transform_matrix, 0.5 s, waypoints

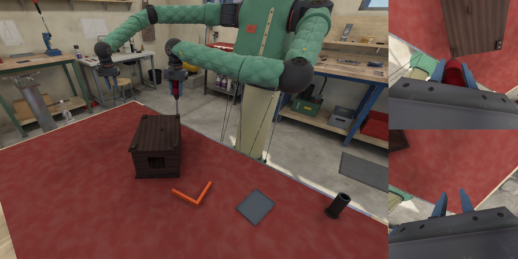R 800 -586 1042, 0 0 -100, 70 -71 0, 30. L 675 -164 1082, 3 1 -100, 34 -94 0, 37. Base. Camera 1266 454 1434, -63 -53 -56, -65 76 1
right matrix: 0.709 0.705 0.000 0.800 0.705 -0.709 0.001 -0.586 0.001 0.000 -1.000 1.042; gripper: 0.030
left matrix: 0.940 0.341 0.032 0.675 0.341 -0.940 0.012 -0.164 0.034 -0.001 -0.999 1.082; gripper: 0.037
base: 0.000 0.000 0.000

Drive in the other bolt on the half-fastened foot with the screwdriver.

right matrix: 0.709 0.705 0.000 0.801 0.705 -0.709 0.003 -0.586 0.002 -0.002 -1.000 1.041
left matrix: 0.939 0.341 0.034 0.674 0.341 -0.940 0.009 -0.167 0.035 0.003 -0.999 1.082; gripper: 0.000
